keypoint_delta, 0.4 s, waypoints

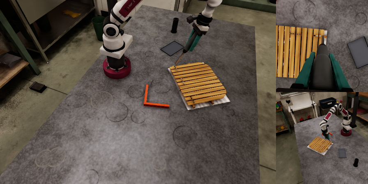R 285 574 756, -21 98 -5, -22 0 98, 35. Camera 745, 0 79 61, 100 0 0

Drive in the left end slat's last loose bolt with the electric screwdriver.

R451480486547506519551506500
